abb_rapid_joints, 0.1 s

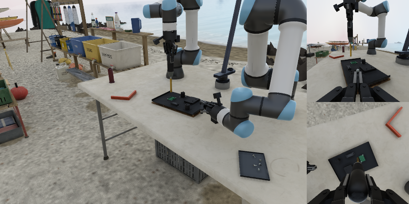R joints 30 4 95 98 90 46, 436 -45 288, 0 -1 -100, -26 -97 1, 36. L joints -21 32 115 57 36 0, 455 223 97, -25 -97 0, -97 25 0, 3. Camera 1263 898 590, -54 -73 -41, -79 61 -6
T_ROB_R: MoveAbsJ [30.5,3.8,94.8,98.2,90.3,45.6], vmax, fine, tool0;
T_ROB_R: g_MoveTo 36.1;
T_ROB_L: MoveAbsJ [-21.5,31.6,115.0,56.8,36.2,0.1], vmax, fine, tool0;
T_ROB_L: g_MoveTo 2.6;

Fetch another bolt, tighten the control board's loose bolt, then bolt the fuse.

T_ROB_R: MoveAbsJ [34.7,8.8,87.2,95.7,90.1,49.7], vmax, fine, tool0;
T_ROB_R: g_MoveTo 20.6;
T_ROB_L: MoveAbsJ [-21.5,31.7,115.0,56.7,36.1,0.1], vmax, fine, tool0;
T_ROB_L: g_MoveTo 3.3;
